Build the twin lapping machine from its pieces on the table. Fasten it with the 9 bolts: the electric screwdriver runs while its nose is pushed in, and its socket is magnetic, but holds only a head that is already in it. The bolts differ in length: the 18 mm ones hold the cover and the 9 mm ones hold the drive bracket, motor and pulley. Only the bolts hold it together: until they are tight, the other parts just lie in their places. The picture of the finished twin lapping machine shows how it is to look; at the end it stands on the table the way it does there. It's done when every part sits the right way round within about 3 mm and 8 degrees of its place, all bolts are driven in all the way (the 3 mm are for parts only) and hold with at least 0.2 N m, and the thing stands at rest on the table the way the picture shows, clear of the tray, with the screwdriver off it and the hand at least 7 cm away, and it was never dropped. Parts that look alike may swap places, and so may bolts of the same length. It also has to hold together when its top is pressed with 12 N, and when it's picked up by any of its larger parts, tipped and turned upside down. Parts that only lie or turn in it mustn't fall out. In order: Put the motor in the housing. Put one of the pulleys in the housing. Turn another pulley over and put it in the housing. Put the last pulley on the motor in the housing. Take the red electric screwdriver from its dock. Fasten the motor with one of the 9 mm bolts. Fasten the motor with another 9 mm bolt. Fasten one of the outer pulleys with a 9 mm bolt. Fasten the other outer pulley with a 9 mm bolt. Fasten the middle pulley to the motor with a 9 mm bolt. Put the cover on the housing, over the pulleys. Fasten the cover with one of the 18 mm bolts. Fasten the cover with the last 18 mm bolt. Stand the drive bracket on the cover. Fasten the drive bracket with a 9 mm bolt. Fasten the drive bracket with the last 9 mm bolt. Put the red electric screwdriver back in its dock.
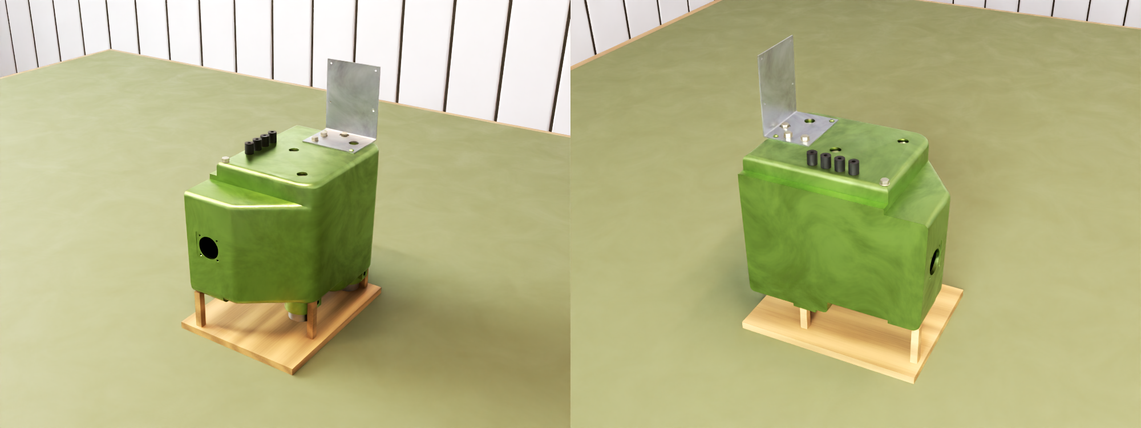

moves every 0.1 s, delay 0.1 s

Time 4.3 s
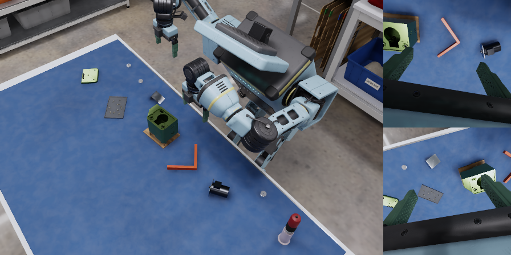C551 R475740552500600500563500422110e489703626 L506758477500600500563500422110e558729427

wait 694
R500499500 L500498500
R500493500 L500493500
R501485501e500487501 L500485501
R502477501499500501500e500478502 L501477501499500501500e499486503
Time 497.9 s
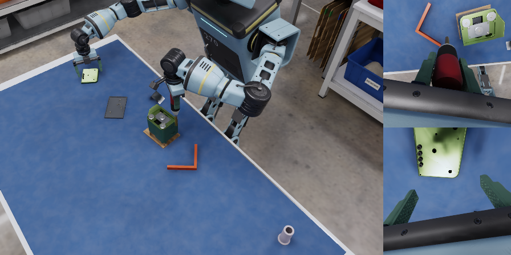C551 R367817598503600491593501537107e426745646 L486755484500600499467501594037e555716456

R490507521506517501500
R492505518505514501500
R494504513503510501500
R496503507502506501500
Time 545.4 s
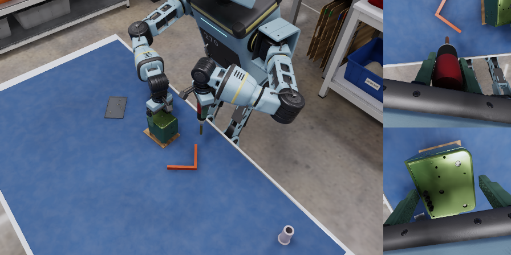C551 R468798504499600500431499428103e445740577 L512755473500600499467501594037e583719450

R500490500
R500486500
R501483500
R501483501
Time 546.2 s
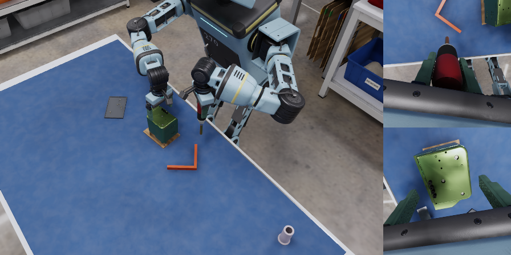C551 R468788504499600500431499428103e444735577 L512755473500600499467501594037e583719450

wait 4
B500498500
B500493500
B500485500
B500477500
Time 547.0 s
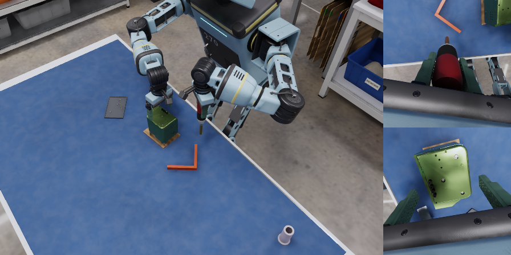C551 R467788504499600500431499428103e443735578 L512755474500600500467500594037e583719451

B500472500
B501469500
B501468500
B500469500
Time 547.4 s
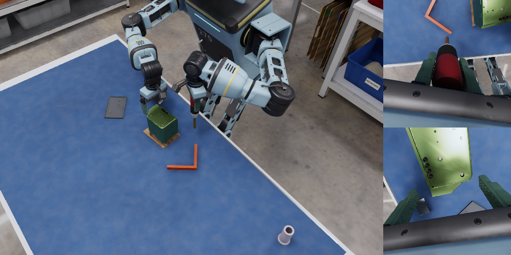C551 R460788513499600500431499428103e436735586 L504755483500600499467501594037e575719460

B500473500
B500479500
B500486500
hold
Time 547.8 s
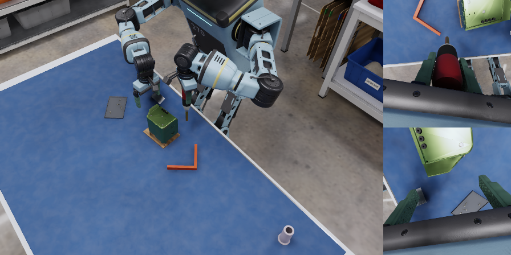C551 R452788523499600500431499428103e428735596 L496755493500600499467501594037e568719469

hold
hold
hold
hold
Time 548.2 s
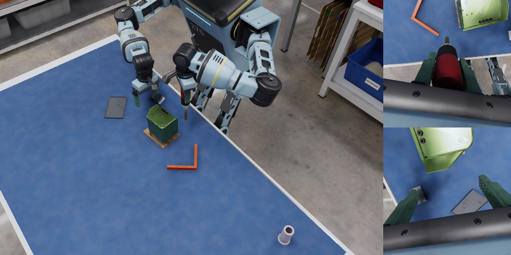C551 R452788523499600500431499428103e427735597 L496755493500600500467501594037e567719470

hold
hold
hold
hold
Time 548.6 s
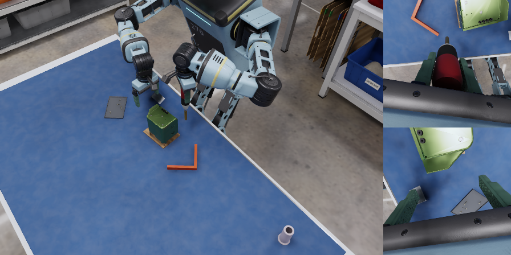C551 R452788524499600500431499428103e427735597 L496755493500600499467501594037e567719470

hold
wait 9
R499501501500501500503
R498502502500503500500
R495505505500507500488
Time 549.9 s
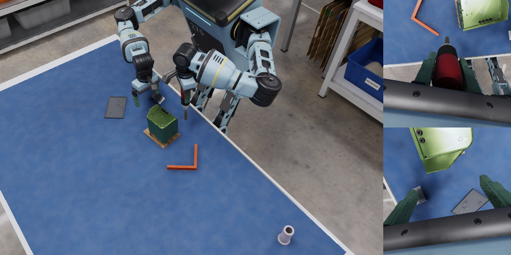C551 R451789524499600500430499429106e427735597 L496755493500600499467501594037e567719470

R492508507500511500500
R489510509500515500484
R487511510500517500500
R486512510500518500492
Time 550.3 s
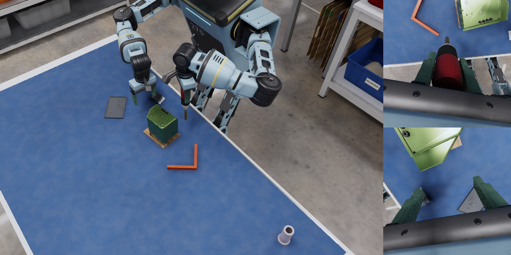C551 R447792527499600500418499442086e425737600 L496755493500600500467501594037e567719470

R487513510500518500500
R488513510500518500492
R487512510500518500500
R486512511500518500492
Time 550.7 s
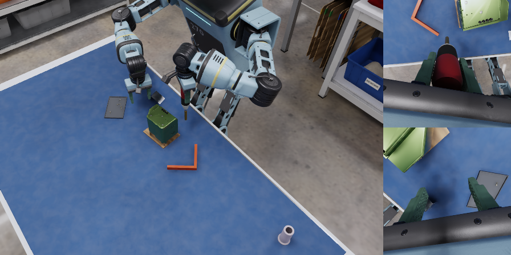C551 R442798531499600501406499466070e422740604 L496755493500600500467501594037e567719470

R485512512500518500500
R485512511500518500491
R485511510500518500500
R486511510500518500492
